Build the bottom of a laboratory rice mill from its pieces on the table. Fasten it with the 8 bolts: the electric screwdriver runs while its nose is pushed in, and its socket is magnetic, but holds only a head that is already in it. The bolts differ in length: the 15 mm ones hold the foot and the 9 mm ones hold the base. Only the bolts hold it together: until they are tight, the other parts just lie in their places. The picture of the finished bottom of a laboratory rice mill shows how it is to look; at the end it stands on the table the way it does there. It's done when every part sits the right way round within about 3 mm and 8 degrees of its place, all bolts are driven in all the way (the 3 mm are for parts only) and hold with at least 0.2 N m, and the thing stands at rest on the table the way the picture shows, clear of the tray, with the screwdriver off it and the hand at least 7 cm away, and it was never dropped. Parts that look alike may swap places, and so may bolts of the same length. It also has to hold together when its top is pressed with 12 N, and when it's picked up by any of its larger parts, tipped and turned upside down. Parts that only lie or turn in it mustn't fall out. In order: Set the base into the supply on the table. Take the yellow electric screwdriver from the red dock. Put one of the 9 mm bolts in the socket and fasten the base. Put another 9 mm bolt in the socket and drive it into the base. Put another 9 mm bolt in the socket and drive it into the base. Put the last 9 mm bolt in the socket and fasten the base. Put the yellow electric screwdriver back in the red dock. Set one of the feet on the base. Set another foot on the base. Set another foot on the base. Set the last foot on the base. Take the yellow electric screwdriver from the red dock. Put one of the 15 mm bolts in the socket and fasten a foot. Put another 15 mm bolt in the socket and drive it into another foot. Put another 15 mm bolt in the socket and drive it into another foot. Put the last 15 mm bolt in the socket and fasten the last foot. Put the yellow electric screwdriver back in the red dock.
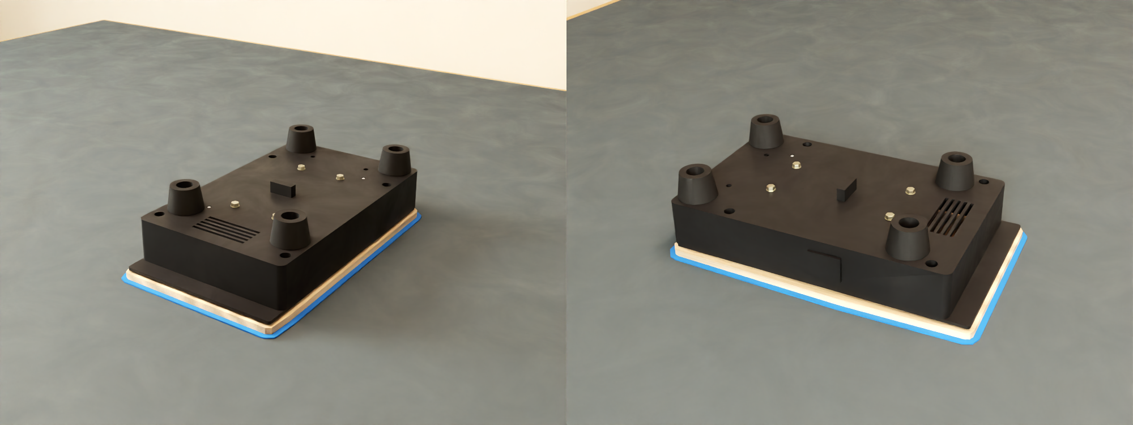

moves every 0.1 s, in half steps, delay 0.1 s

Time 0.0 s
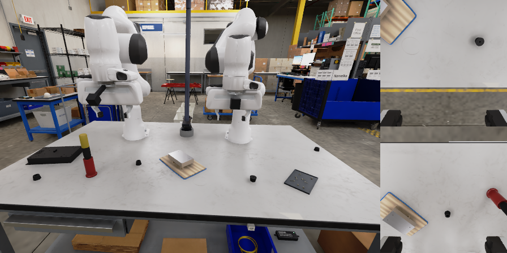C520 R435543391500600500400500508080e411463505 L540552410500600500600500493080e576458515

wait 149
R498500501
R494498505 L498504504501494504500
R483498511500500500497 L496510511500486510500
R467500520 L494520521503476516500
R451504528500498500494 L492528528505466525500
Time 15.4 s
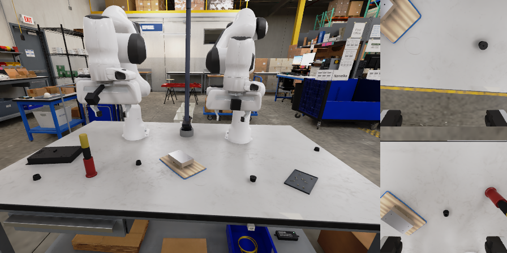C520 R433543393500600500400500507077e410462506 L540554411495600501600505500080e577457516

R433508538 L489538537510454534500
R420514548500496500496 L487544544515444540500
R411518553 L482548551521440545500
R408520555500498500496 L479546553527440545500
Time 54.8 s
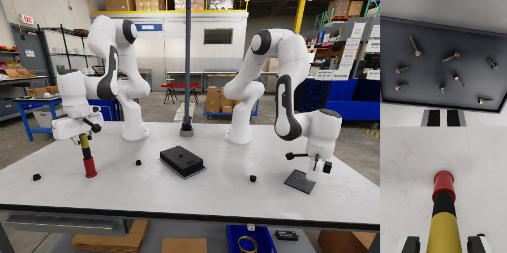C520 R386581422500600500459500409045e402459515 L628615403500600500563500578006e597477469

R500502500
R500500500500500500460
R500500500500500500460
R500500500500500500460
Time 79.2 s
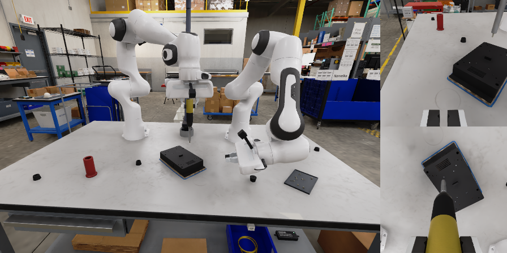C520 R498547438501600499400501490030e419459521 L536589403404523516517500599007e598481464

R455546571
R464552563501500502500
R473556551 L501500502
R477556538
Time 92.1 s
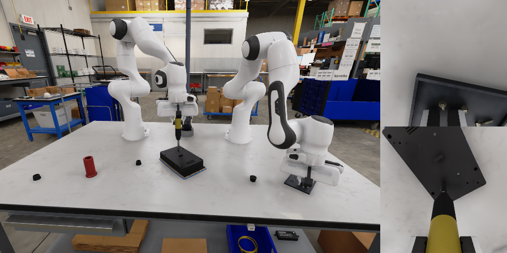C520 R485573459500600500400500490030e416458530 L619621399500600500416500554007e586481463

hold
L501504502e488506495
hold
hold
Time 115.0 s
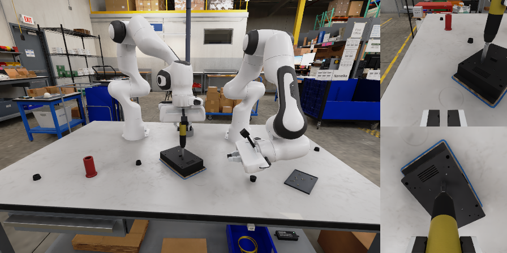C520 R492572435500600500400500490030e422462511 L537589403403522508508500600007e588478466

hold
R498510501
hold
R500510500
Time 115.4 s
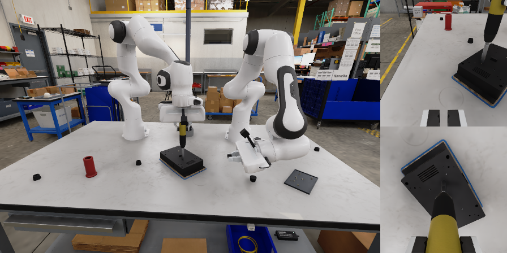C520 R492572435500600500400500490030e422462511 L537589403403522508508500600007e588478466

hold
hold
hold
R500510503
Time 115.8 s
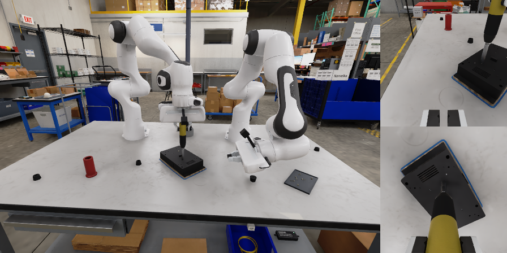C520 R492573435500600500400500490030e422462511 L537589403403522508508500600007e588478466

R500512503
hold
R500510500
R500512500
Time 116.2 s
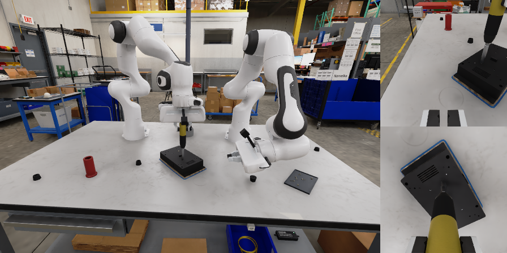C520 R492573435500600500400500490030e422462511 L537589403403522508508500600007e588478466

hold
hold
hold
hold
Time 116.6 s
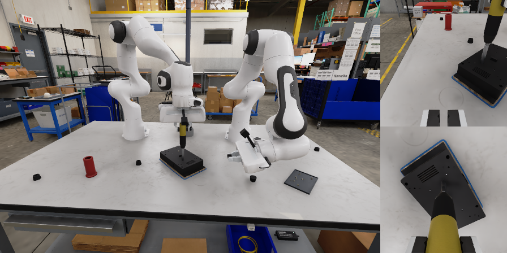C520 R492573435500600500400500490030e423463510 L537589403403522508508500600007e588478466

R498512501
hold
hold
hold
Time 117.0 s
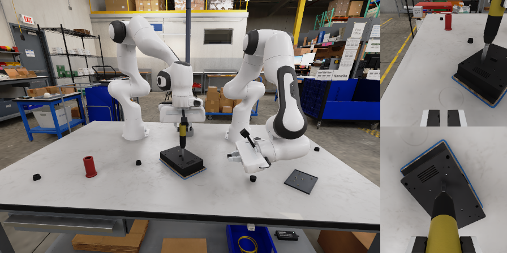C520 R492573435500600500400500490030e423462510 L537589403403522508508500600007e588478466

hold
R500512500
hold
hold
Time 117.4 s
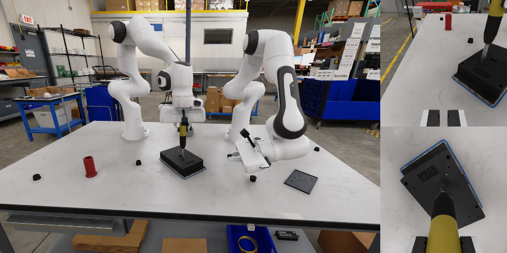C520 R492573435500600500401500490030e423463510 L537589403403522508508500600007e588478466

hold
hold
hold
hold
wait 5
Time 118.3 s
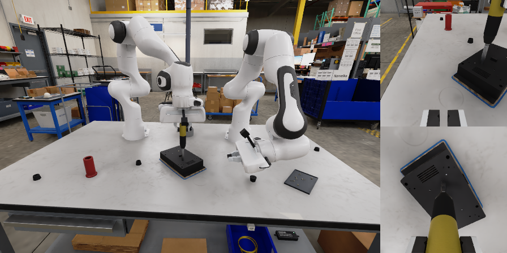C520 R492573435500600500400500490030e423463510 L537589403403522508508500600007e588478466

hold
hold
hold
hold
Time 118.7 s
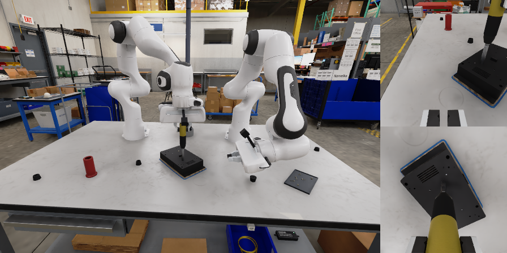C520 R492573435500600500400500490030e423463510 L537589403403522508508500600007e588478466

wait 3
L500500500499500498500
L508498501492502496500
L517496502482504494500
L535494502470508489500
L548494504456514482500
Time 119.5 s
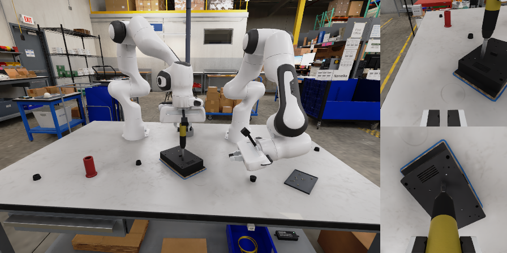C520 R492573435500600500400500490030e423463510 L540588403404526507510509599007e588477467

L566494508441522476500
L578496513432528471500
L591500516428536469500
L591506518428542466500
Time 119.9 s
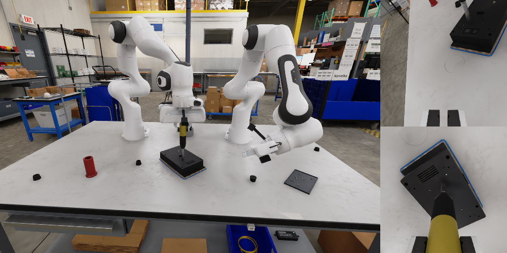C520 R492573435500600500400500490030e423463510 L555588405411546507530547583007e589471475

R498512501 L594512516429548465500
L595516515432552465500
L595520515437556464500
L592522517441560463500
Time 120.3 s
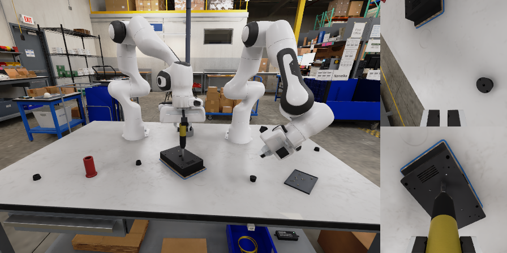C520 R492573435500600500400500490030e423463510 L575590408427569505566567534007e590467482

L592526517447566464500
L597530516449568464500
L598530518455572465500
L595530520461574462500
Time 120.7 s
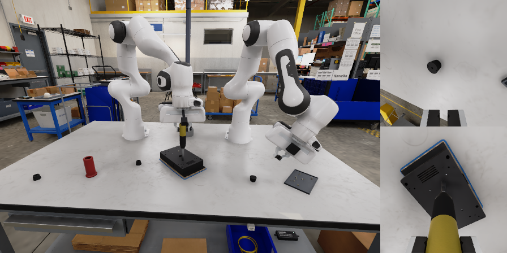C520 R492573435500600500400500490030e423463510 L595596411449586504582549472007e592465486

L592538523465576461500
L586546525471578462500
L579552523478578464500
L568554519483574464500
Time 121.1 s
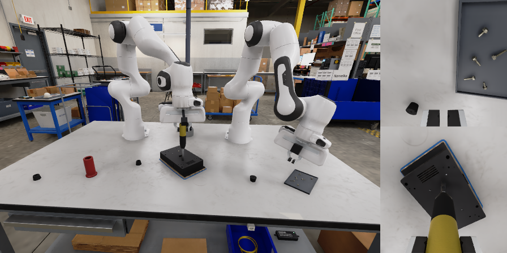C520 R492573435500600500400500490030e423463510 L614604416476597502559517421007e594466485

L553552513489562468500
L538546508492550475500
L524536506496534483500
L514524507498520488500
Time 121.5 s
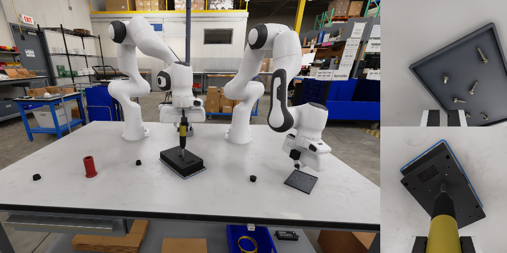C520 R492573435500600500400500490030e423463510 L624613418496600500522501402007e596470478

L504512502501508494500
hold
hold
hold
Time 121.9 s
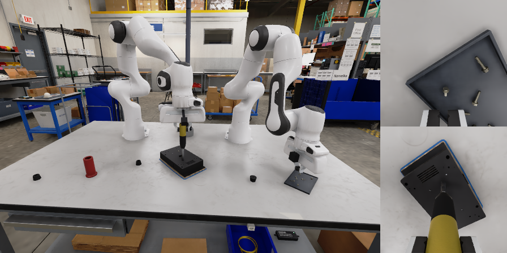C520 R492573435500600500400500490030e423463510 L625616419499600500516500401007e596472475

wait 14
L500502500
L500508500
L502514499500502500500
L502518499
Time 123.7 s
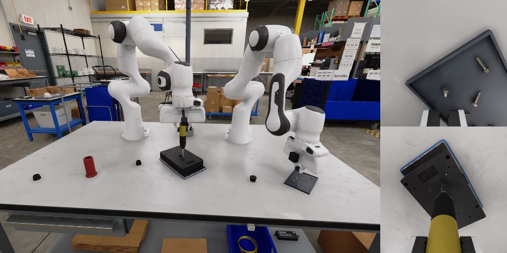C520 R492573435500600500400500490030e423463510 L625616418499600500516500401007e596472475

L500518500
L498516501
L498512501
L499508498
